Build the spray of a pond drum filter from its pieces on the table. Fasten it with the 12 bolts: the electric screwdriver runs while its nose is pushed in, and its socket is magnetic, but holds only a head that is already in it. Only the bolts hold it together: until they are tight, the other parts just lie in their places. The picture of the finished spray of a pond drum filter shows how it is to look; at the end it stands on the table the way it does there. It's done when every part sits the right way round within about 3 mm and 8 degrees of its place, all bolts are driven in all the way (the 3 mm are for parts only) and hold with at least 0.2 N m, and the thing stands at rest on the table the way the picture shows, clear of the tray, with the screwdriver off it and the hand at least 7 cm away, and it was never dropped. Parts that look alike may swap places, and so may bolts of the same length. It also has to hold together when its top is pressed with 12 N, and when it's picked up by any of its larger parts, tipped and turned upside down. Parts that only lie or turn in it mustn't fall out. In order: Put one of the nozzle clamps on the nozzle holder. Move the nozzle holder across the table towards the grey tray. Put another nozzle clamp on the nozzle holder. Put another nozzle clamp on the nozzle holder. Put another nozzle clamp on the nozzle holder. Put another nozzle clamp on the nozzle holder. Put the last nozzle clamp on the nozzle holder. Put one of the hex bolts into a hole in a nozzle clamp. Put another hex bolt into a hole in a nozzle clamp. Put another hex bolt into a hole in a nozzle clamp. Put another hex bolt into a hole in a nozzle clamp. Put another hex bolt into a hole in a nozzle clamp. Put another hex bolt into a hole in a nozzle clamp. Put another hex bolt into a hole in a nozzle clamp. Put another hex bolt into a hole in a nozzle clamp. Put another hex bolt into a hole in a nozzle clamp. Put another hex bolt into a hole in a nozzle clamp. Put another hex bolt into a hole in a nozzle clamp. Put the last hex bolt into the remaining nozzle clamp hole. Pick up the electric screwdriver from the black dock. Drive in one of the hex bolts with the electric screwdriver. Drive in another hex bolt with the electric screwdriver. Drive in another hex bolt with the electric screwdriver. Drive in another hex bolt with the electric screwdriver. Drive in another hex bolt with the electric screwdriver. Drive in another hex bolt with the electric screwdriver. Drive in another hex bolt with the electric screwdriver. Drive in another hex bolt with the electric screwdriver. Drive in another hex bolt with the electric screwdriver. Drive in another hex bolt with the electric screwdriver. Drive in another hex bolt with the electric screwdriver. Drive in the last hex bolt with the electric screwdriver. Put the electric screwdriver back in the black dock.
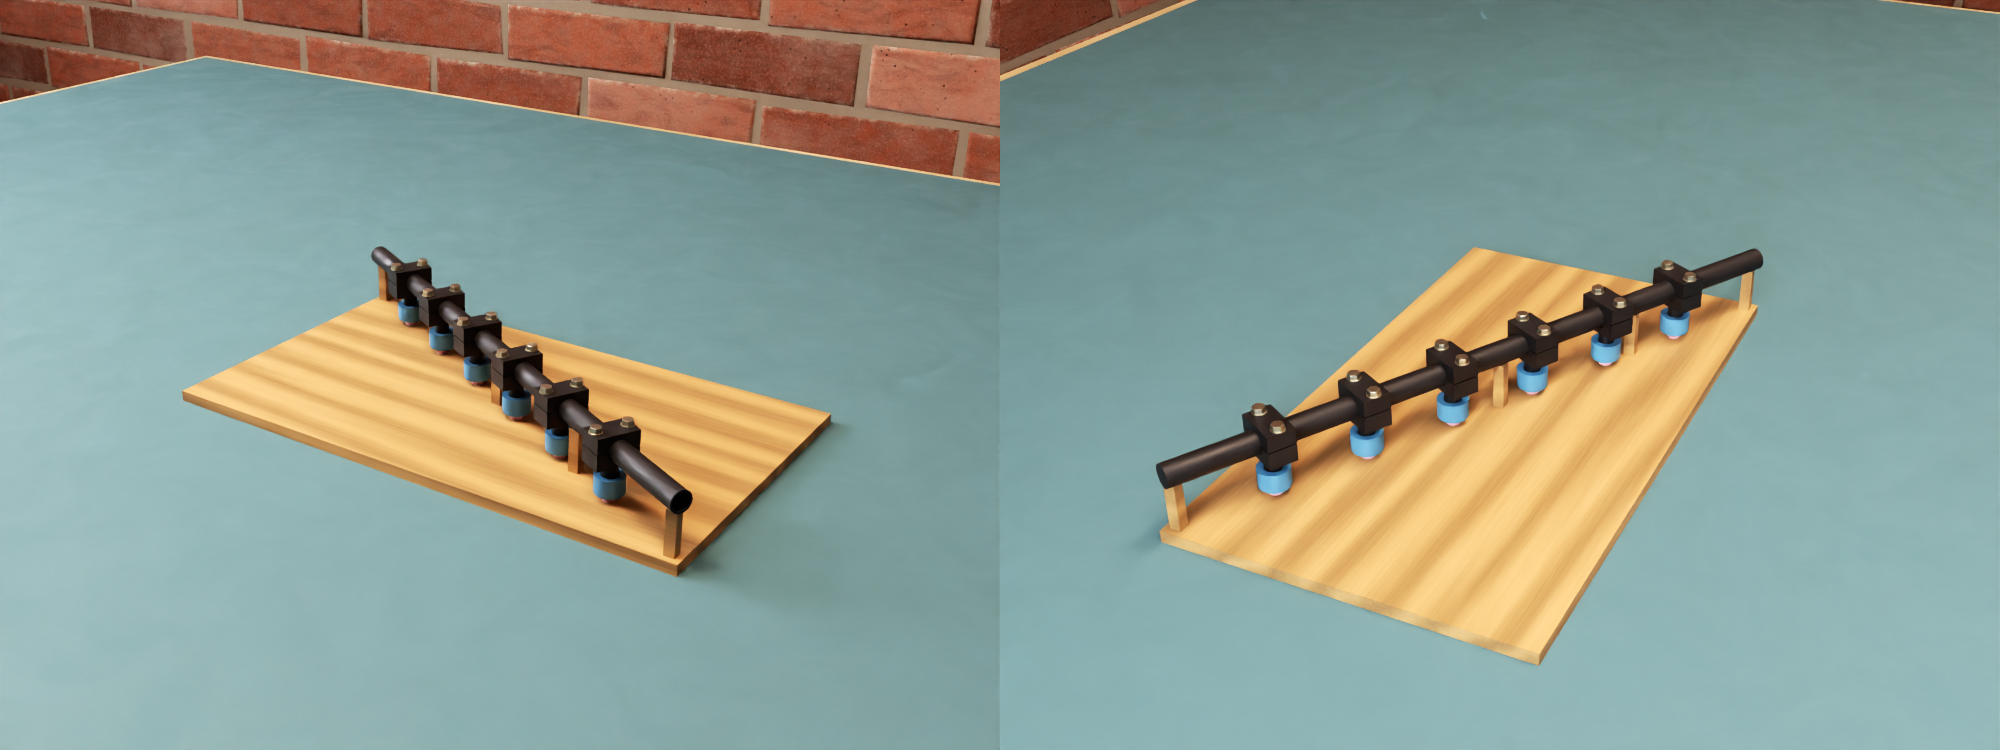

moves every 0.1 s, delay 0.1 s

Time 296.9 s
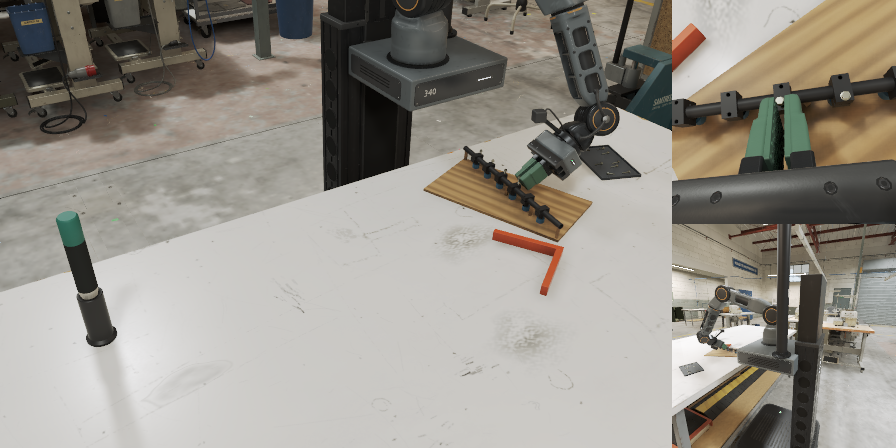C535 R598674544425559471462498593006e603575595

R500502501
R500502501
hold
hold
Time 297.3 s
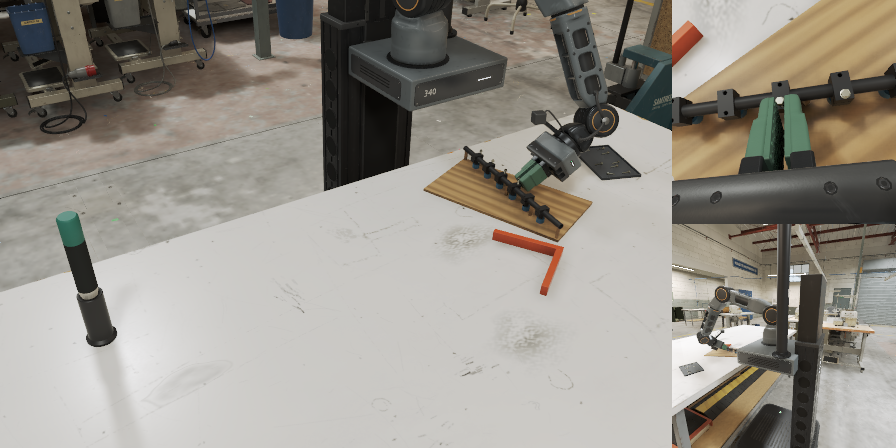C535 R598675544425559471462498593006e603576595

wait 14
R500500500500500500514
R500500500500500500506
hold
hold
hold
hold
hold
hold
R500499500
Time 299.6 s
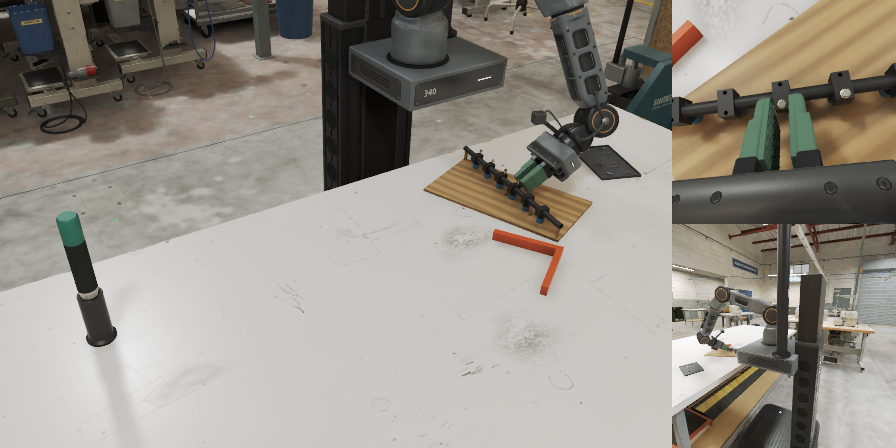C535 R598675544425559471462498593012e603576595

R501494500
R503488501500500499500
R508486502497498495500
R514487504494496490503
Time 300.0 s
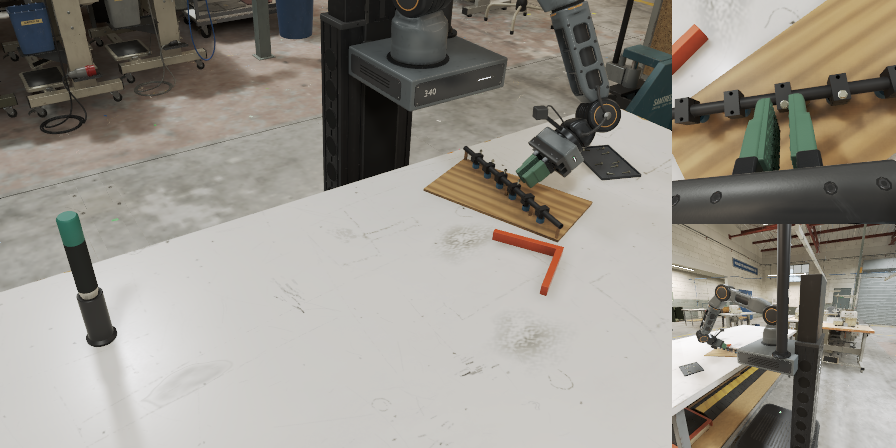C535 R599672544426560470462499592012e602574596

R522495505491495483500
R529504506490495477500
R534509507492495474495
R535510509495496472500
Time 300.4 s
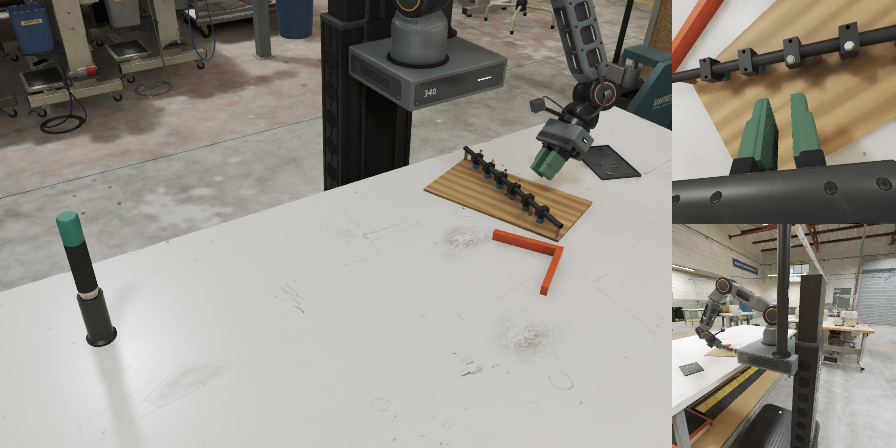C535 R610671547448573456458523588015e602565601

R537510513498497471500
R539509518501498472504
R539509524505499473500
R539508528508500473500
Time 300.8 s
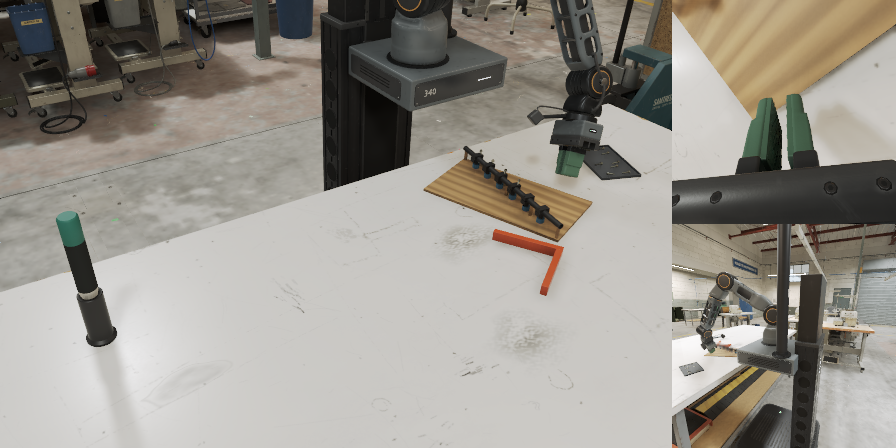C535 R627675554484587453469540586009e602560605

R537507533511501473500
R534506536513501475500
R526503533513501481500
R517501525512501487500
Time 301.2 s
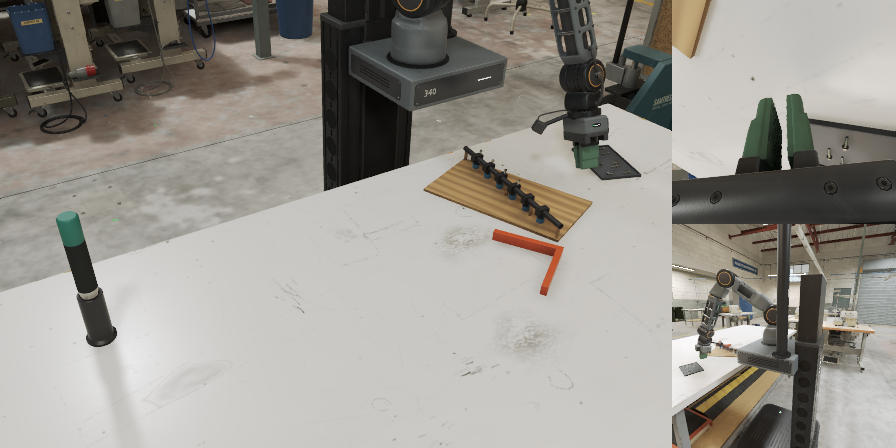C535 R642678568517593469485534593009e602557609

R510501515508501492500
R505501507
R501501502501500499500
hold
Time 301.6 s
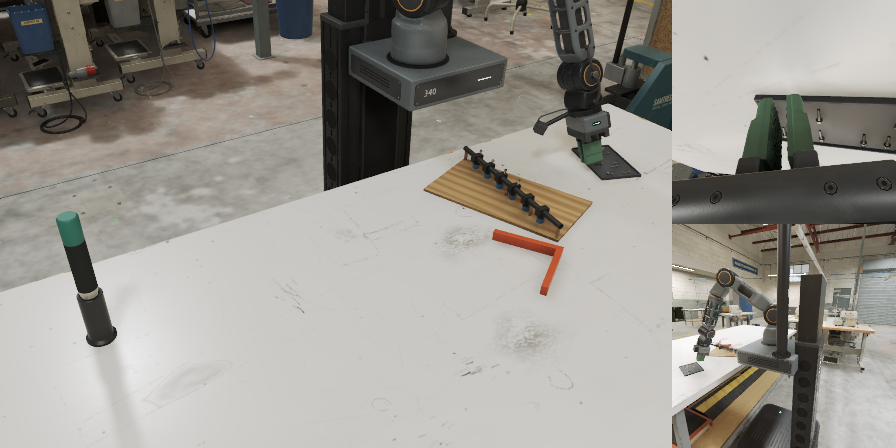C535 R646678574526594477489527596009e602556610

hold
hold
hold
R497500499500500502500
R494500497499501503500
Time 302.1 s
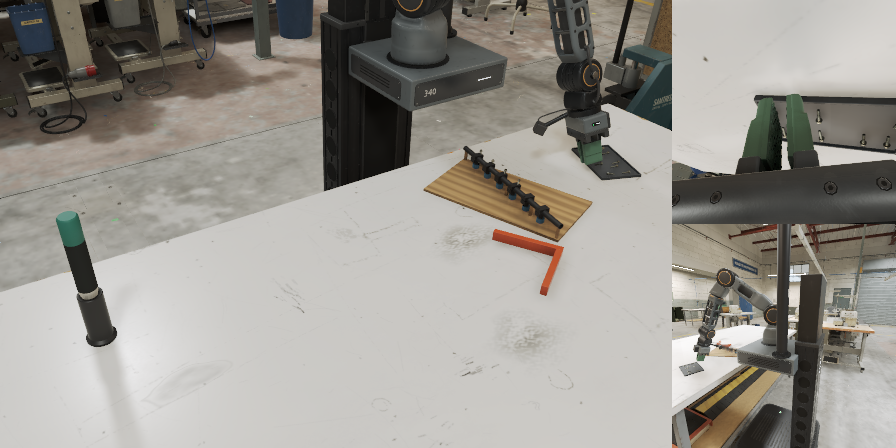C535 R646678574527594477489527596009e602556610

R491501495498502505500
R488501494497503507500
R489500494497502506500
R491499496497502505500
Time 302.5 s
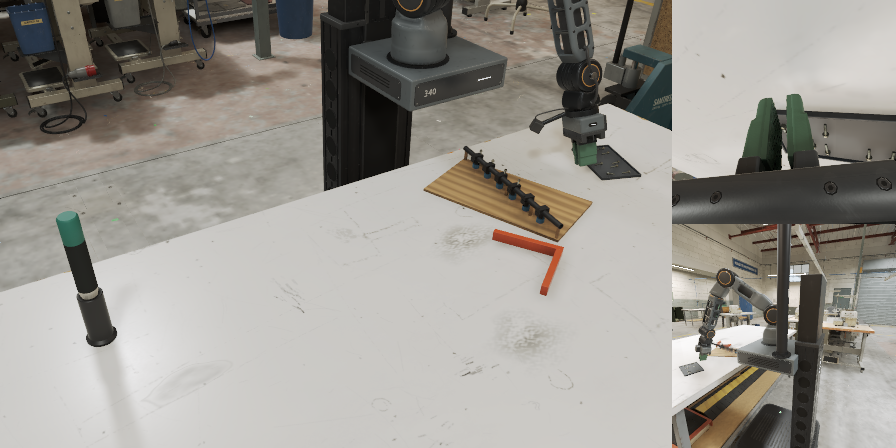C535 R641678572518595473490529595009e602556610

R494500497
hold
hold
hold
hold
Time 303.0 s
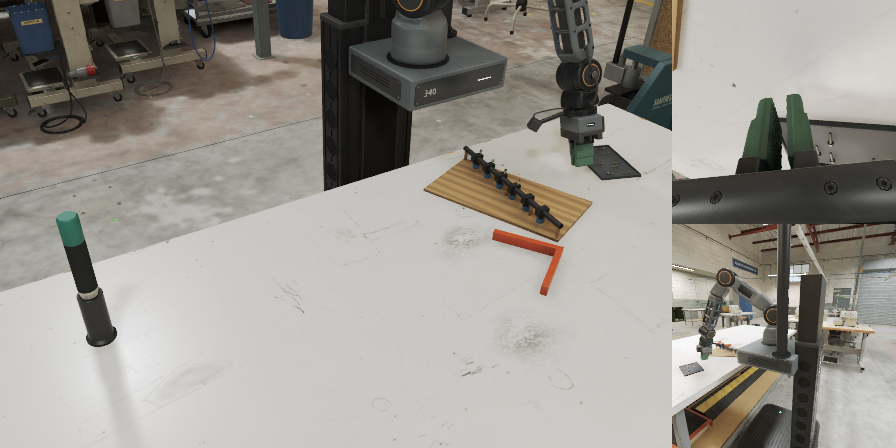C535 R639678571515595471490531595009e602556610

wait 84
R500498501500500501500
R500497502501500501500
R502496504502501502500
R504497507503502503500
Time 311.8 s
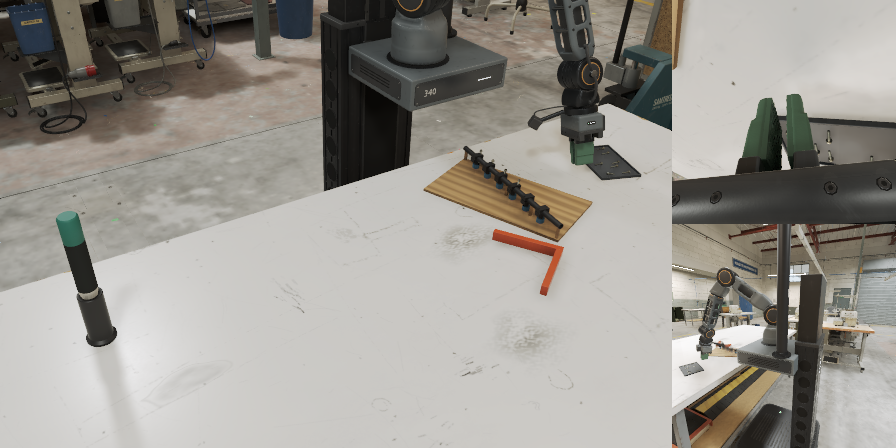C535 R639677571513595472490530595009e602555610

R507498511506502504500
R509498514509502504500
R509499517512502503500
R510499520515502501500
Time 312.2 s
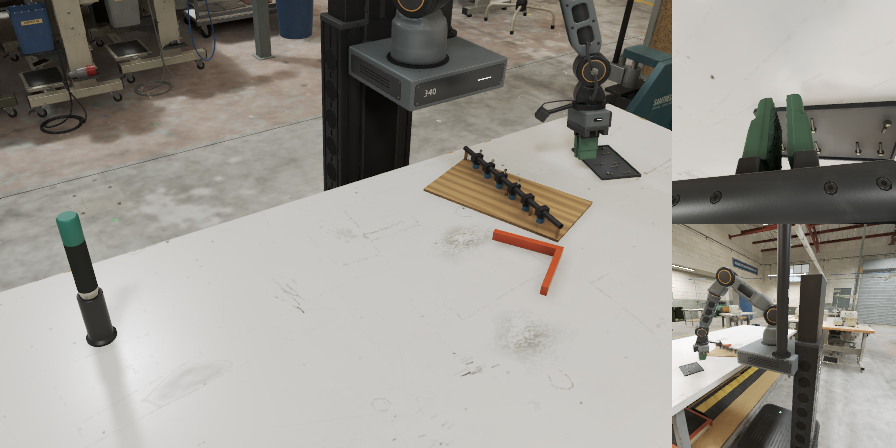C535 R643676577507598481492519598009e603555612

R511499522517501498500
R511500523517501494500
R511500522515501490500
R510500520513501487500
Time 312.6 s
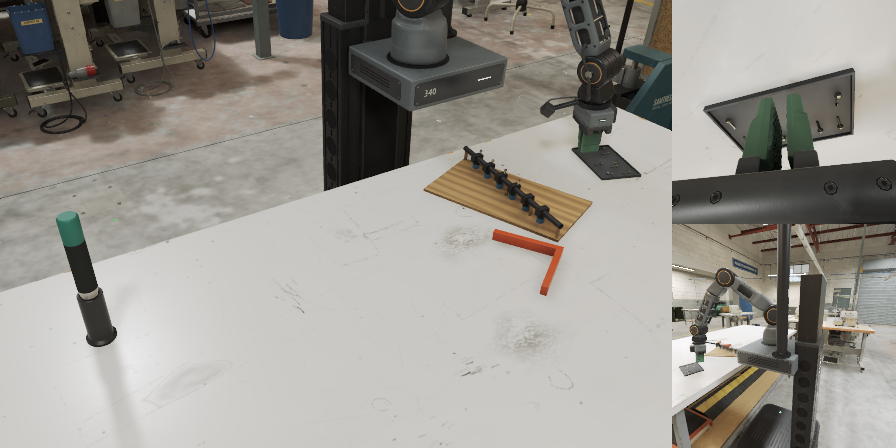C535 R647676586512599505494495600009e604556612

R509500517509501486500
R507500515505502486500
R506500513502502487500
R505501511501502488500
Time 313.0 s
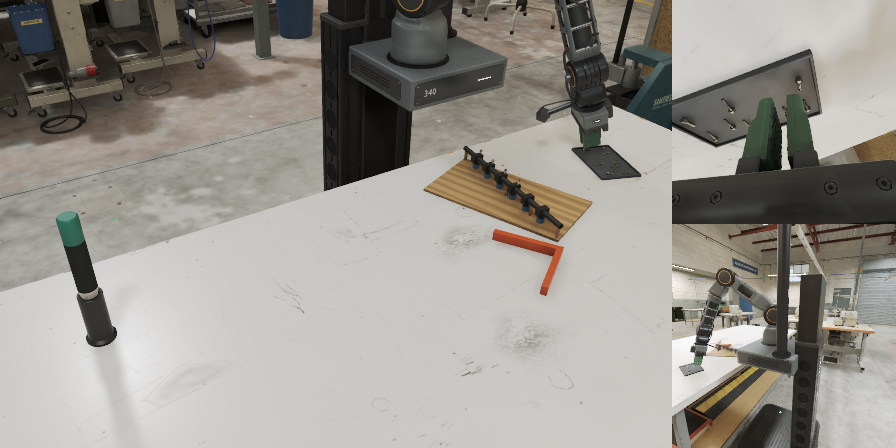C535 R651676594532594516494485599009e603556611

R504502509500502490500
R503503506499502492500
R502504504499502495500
R501504502499501497500
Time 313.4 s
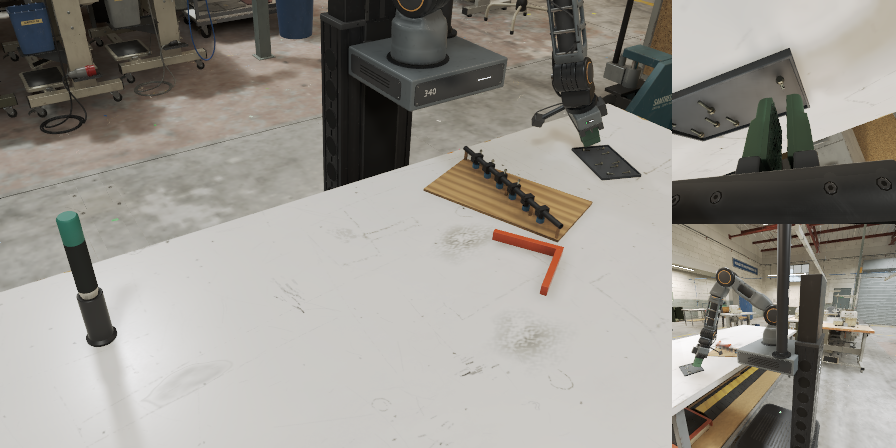C535 R653677597544588514495487599009e603556611

hold
hold
R500500500
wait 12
R500501500
R500503501
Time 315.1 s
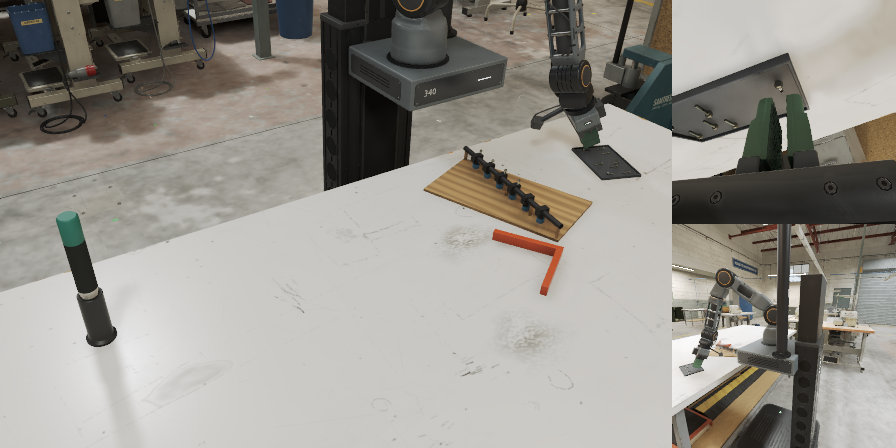C535 R653678598546588513495487599009e604556611

R501505501
R501506501
R501505501
R501503500
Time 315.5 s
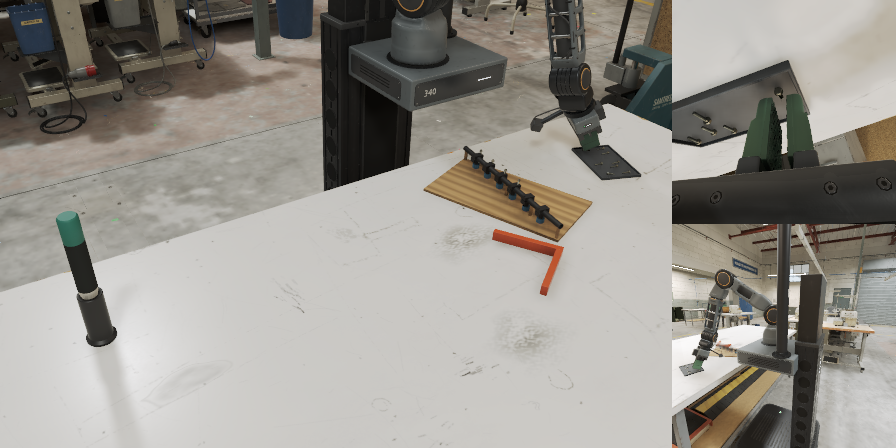C535 R653680598546588513495487599009e605558611

R500502500
R500502500
hold
R501501500500498500500
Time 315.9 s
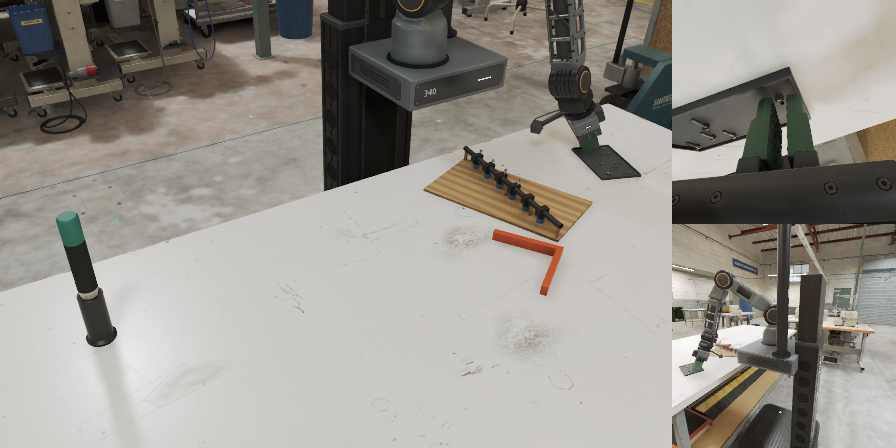C535 R653681598546588513495487599009e605559610

R501500500500496500500
R500500499500492500500
R500500499500489500500
R500500499500489500500
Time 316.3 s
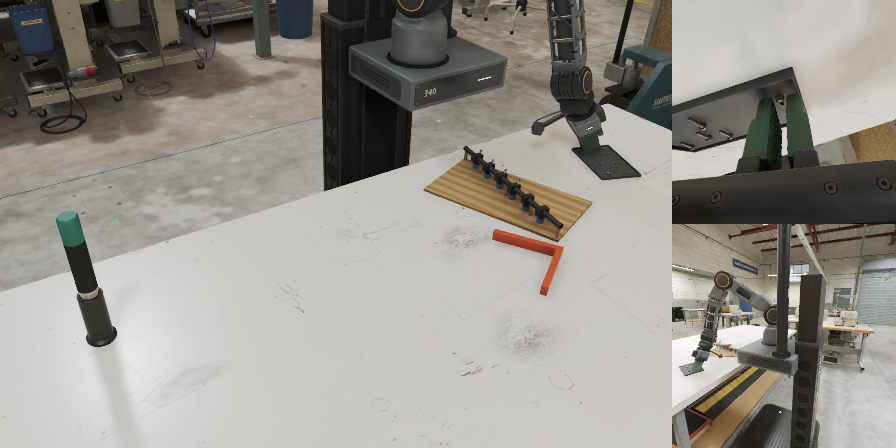C535 R654682598545588516488487599009e605560610

R500500499500490500500
R500500500499492500500
R500500500498495499500
R500500500497498498500
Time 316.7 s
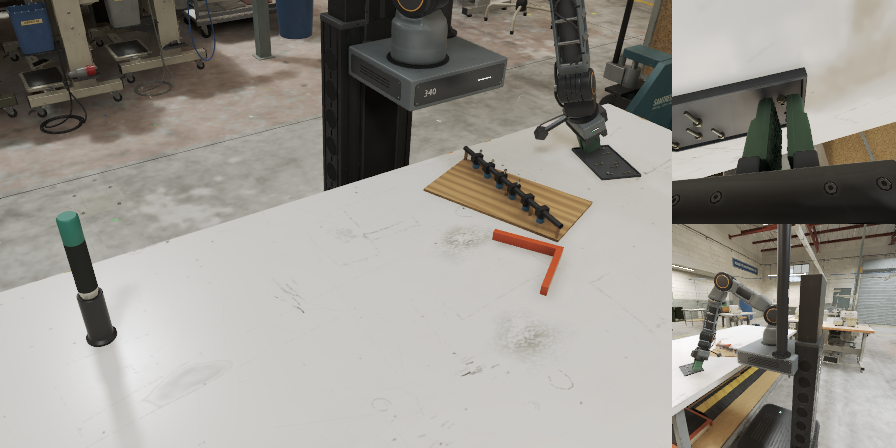C535 R654682598542588522474488596009e605561608

R500501500495499498500
R500501501494500499500
R499501501495500499500
R499500500496500499500
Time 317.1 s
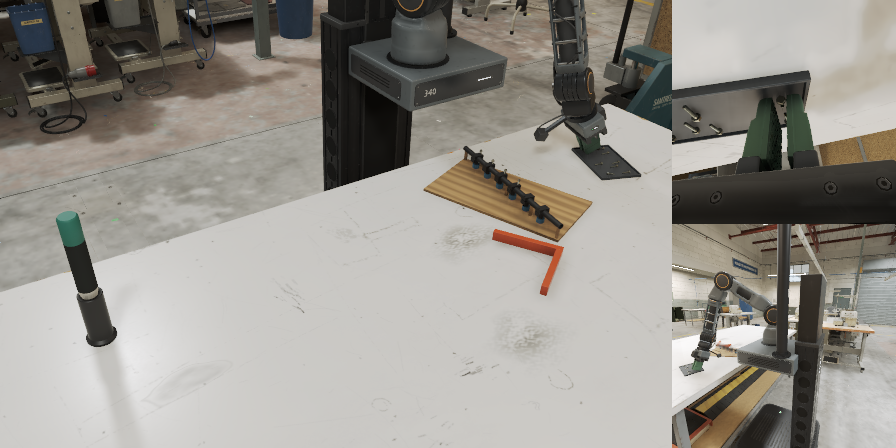C535 R654682598544588517471495596009e606560609

R500500500497500499500
hold
hold
hold
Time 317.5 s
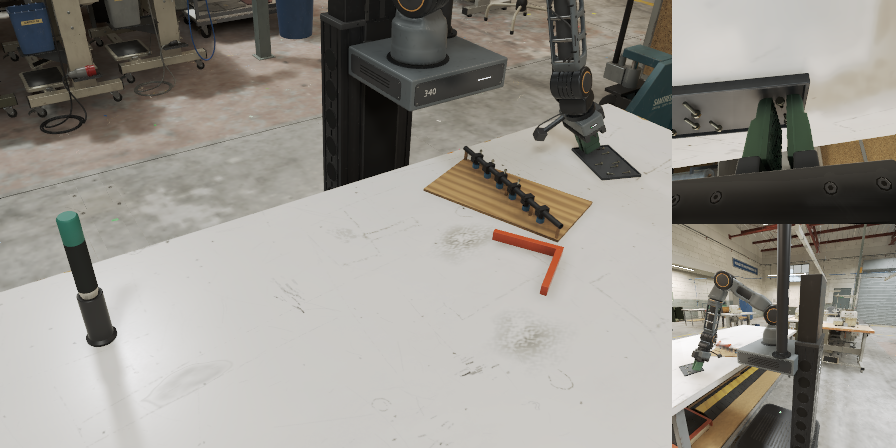C535 R654682598545588514471500596009e606559610

R500500500500500500491
hold
hold
hold
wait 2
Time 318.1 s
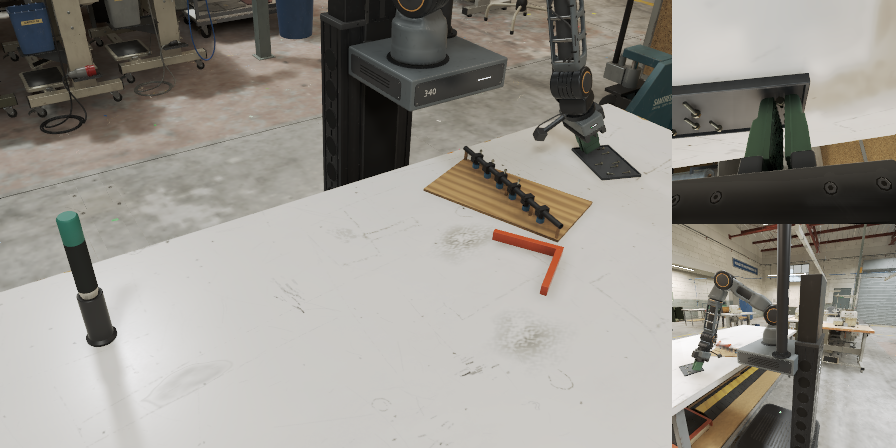C535 R654682598545588514471500596006e606559610

R499497500
R499491500
R500488500
R500488500
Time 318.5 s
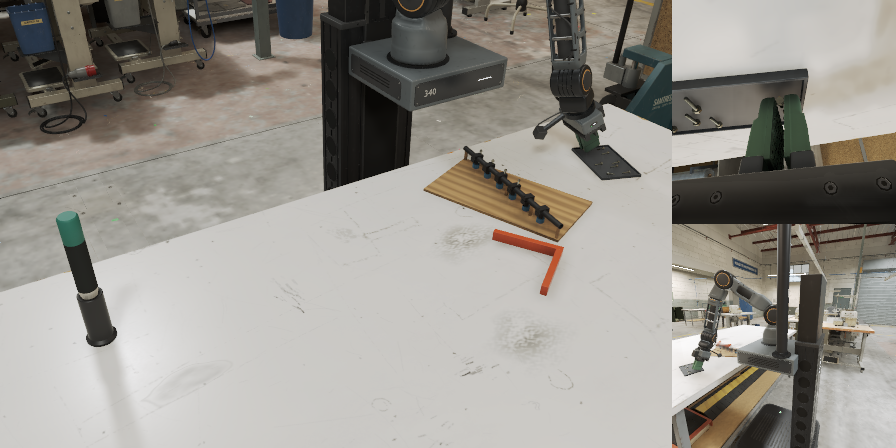C535 R653680598545588514471500596006e605558611

R500491500
hold
hold
hold
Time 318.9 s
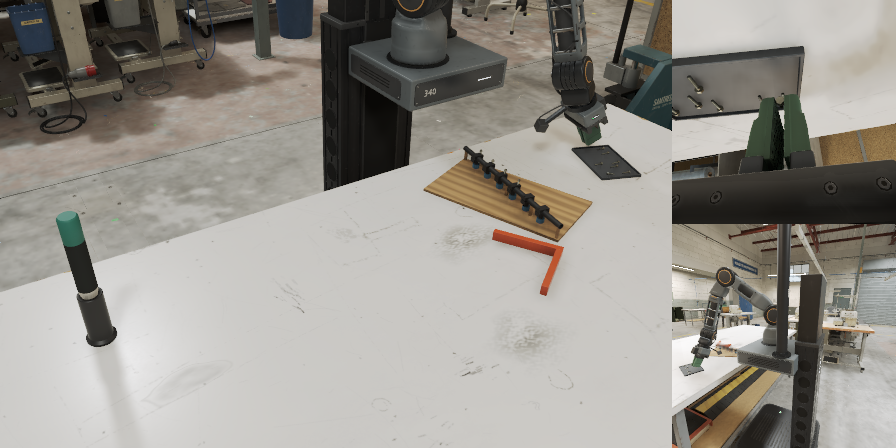C535 R653677598545588514471500596006e603555612

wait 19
R500500499
R498500497500500502500
R496499494499500504500
R493498491498499506500
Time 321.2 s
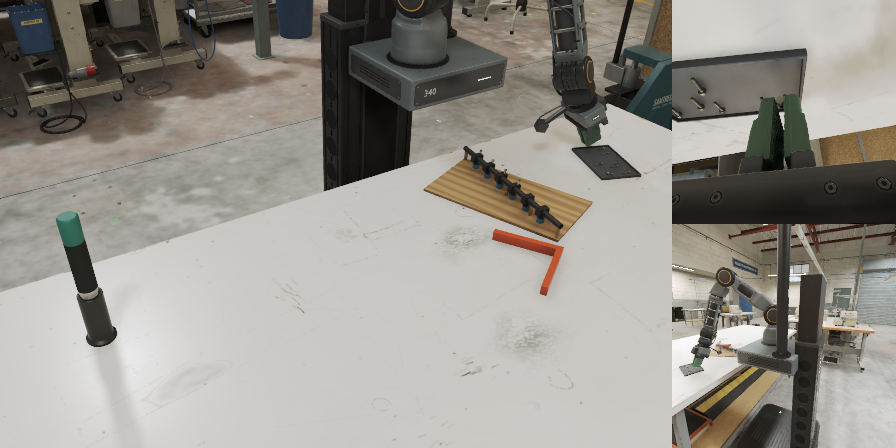C535 R653677597543589513471499596006e603555612

R491499488498499508500
R490498484497499510500
R488498483497499511500
R487498482496500511500
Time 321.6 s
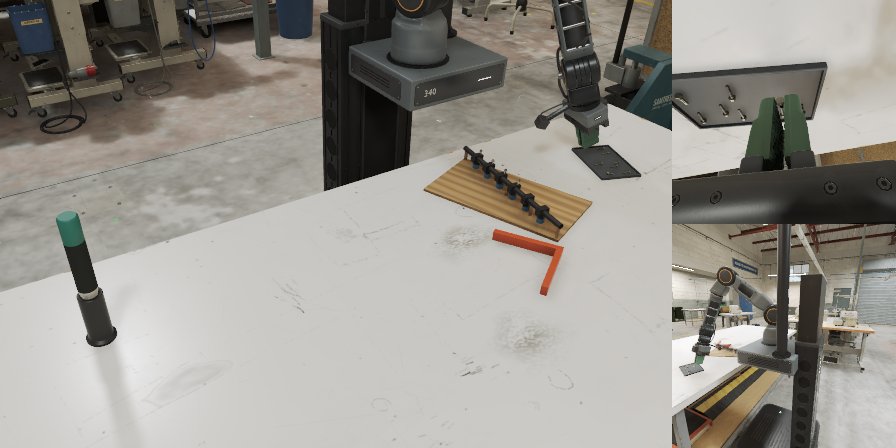C535 R649676592531594511470499595006e602554611

R486498481496500512500
R485498479496499514500
R481498476495499516500
R476498470494499519500
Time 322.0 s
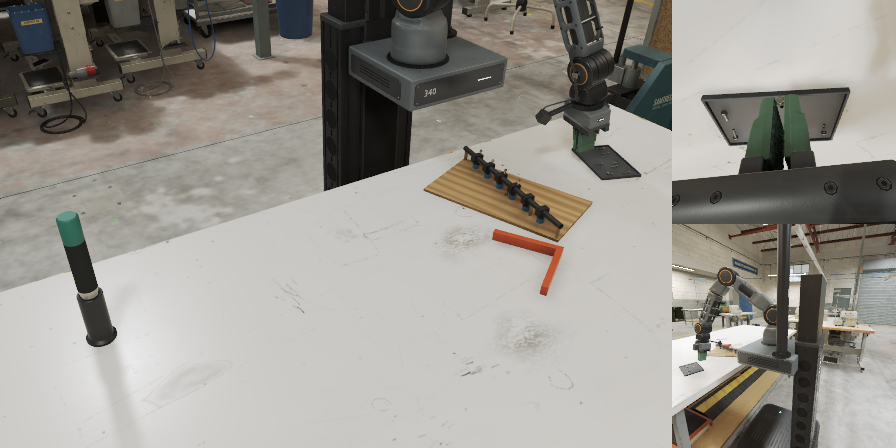C535 R643675583513599505469499595006e601554610

R472497464492498523500
R470496458491498526500
R468494455490498528500
R467495456490498528500
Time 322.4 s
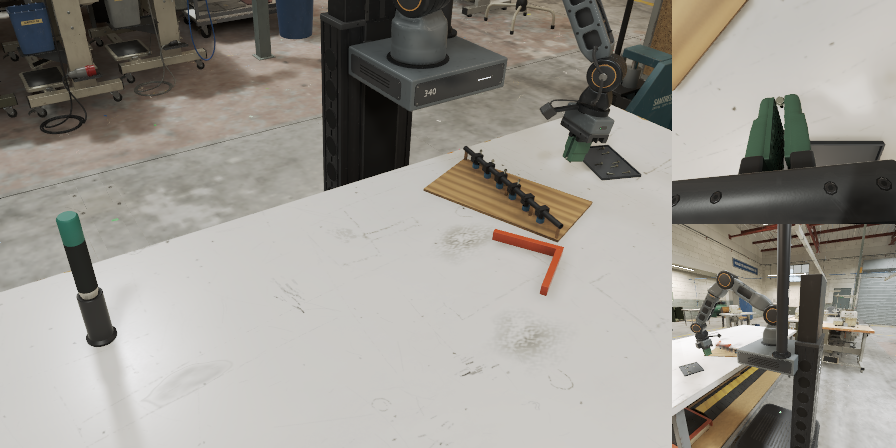C535 R631673566478597494467499594006e601558606

R467495456490498528500
R466495457490498527500
R468495459490498526500
R472496465491498523500
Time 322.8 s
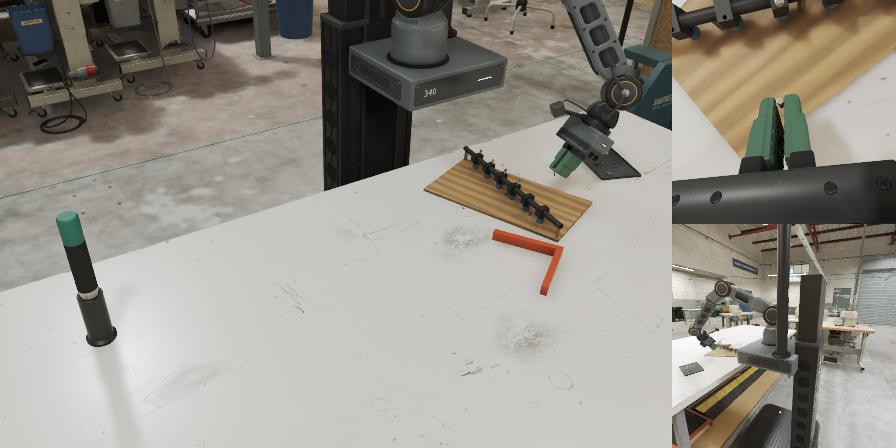C535 R618671549446582481465499594006e603569600

R477497472493498519500
R484497481496499513500
R491498489498499507500
R496500495499499504500
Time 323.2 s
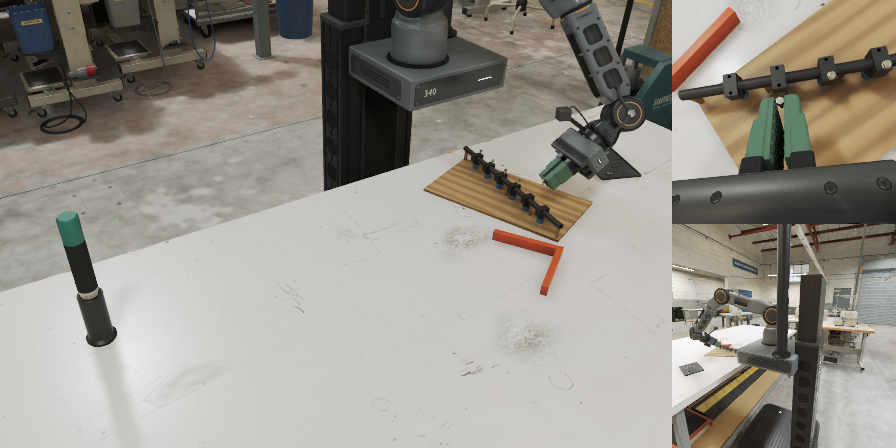C535 R608669536426561471463499593006e604579594

R498501499
R499501500
hold
hold
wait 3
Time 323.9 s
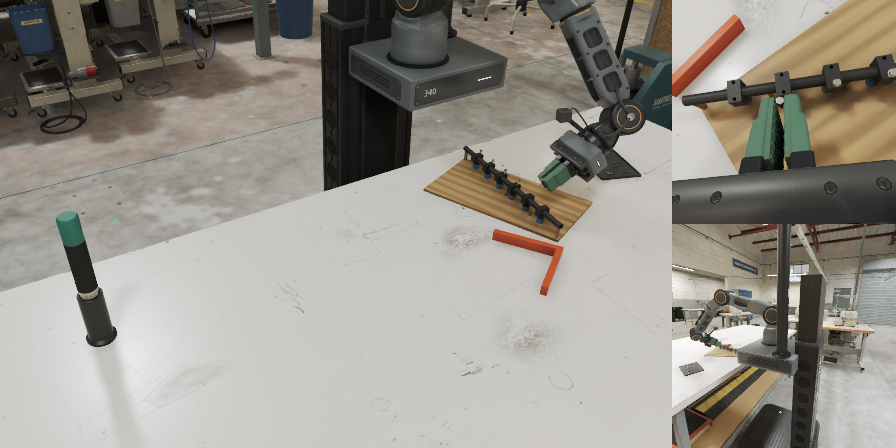C535 R607670535425559471462498593006e604580594

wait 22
R496502499501500500500
R491505497503500501500
R489507496503500501500
R490507497503500501500
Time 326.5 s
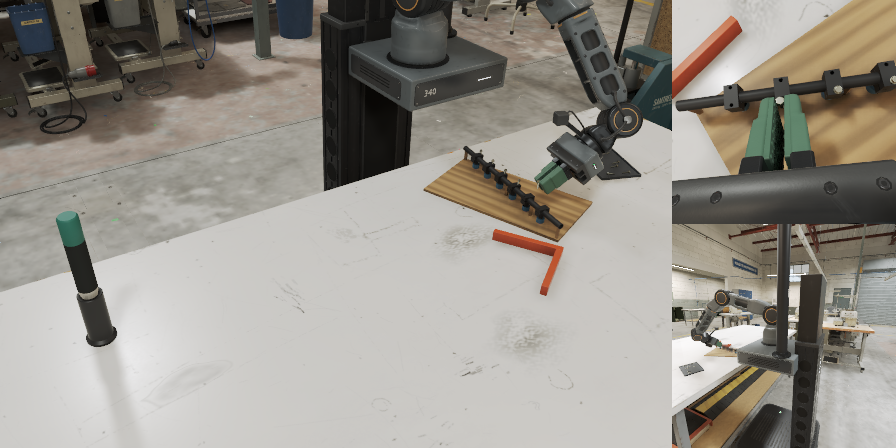C535 R605671534424559472462495593006e603581593

R494505498
R498503499
hold
R500501500
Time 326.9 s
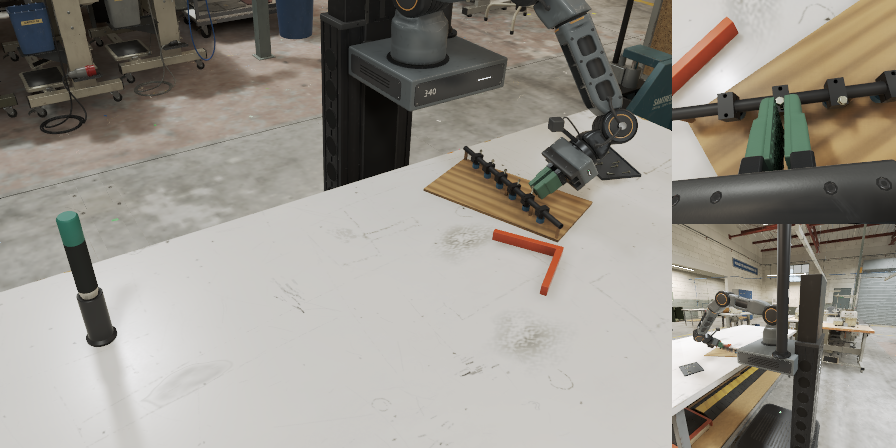C535 R602673533424559473462493592006e602582591

hold
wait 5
R500501500
R500502500
R500502500
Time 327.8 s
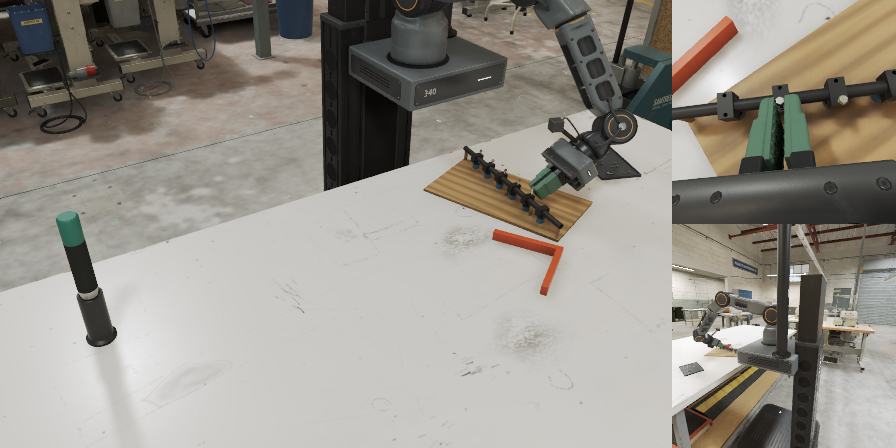C535 R602673533424559473462493592006e602583591

R500502500
R500503500
R500503499
R500502499
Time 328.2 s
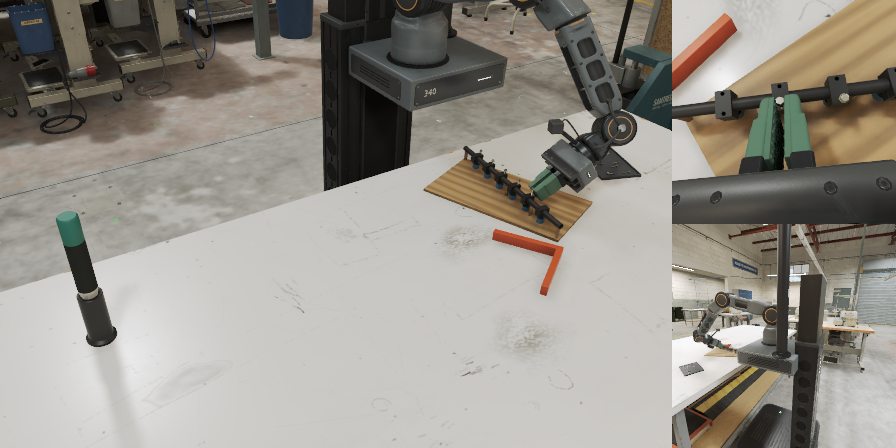C535 R603674533424559473462493592006e602584591

hold
R500501500
hold
hold
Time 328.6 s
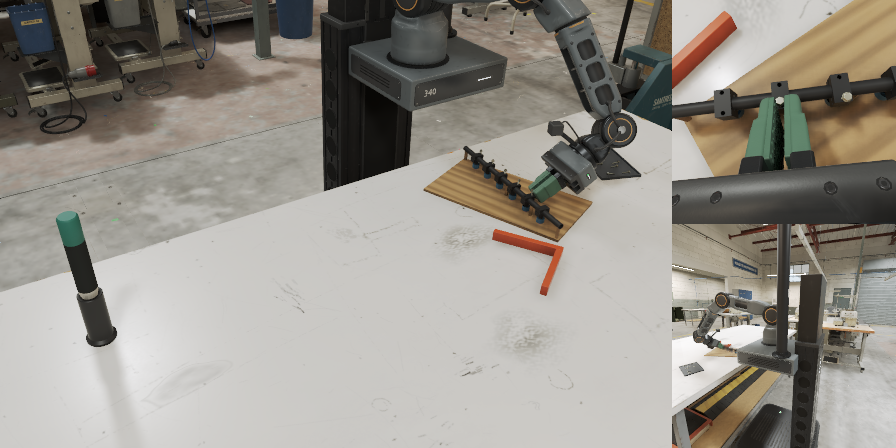C535 R603675533424559473462493592006e603584591

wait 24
R500500500500500500514
R500500500500500500506
hold
hold
hold
hold
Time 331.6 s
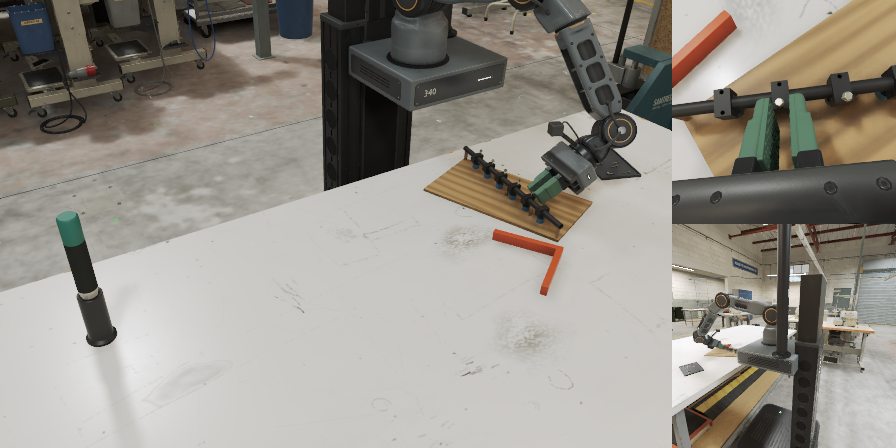C535 R603675533424559473462493592013e603584591

R500498500
R501493500
R504488501499502500500
R508490503494506497500
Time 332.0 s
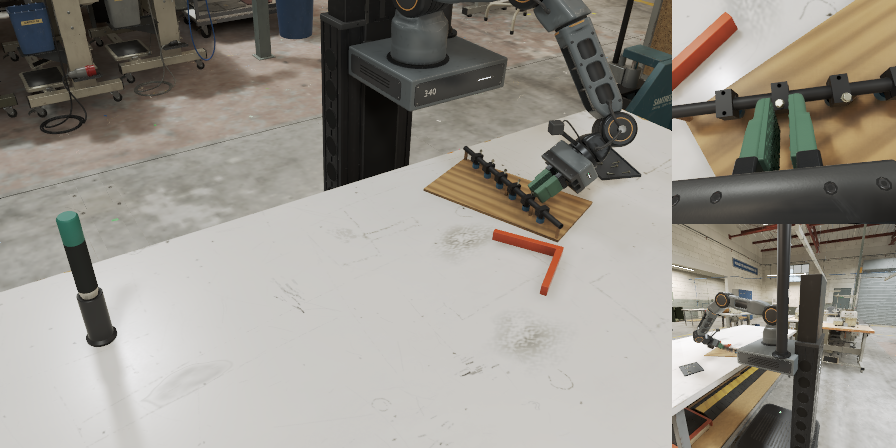C535 R603674533424559473462493592012e602583591

R511494505488510494500
R514497507484514491500
R516500508482516490500
R517501508481518490500
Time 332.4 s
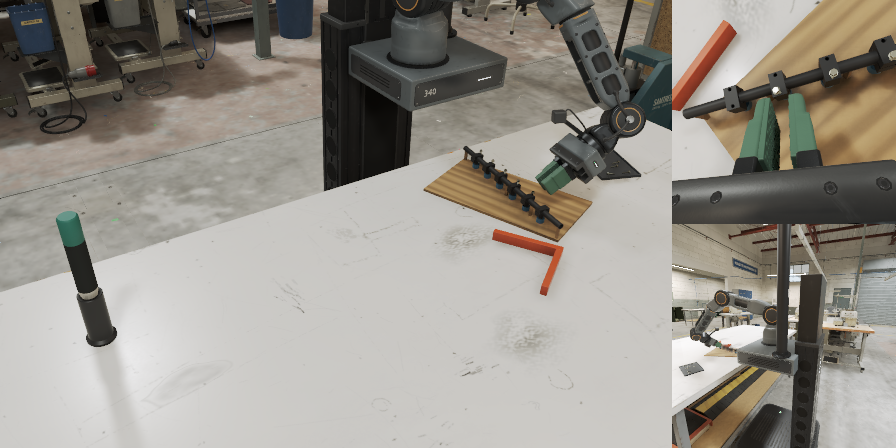C535 R607671535425561475476511597012e604581593

R517500509481519490500
R516500508481519489500
R515500507482518489500
R516501508482519490500
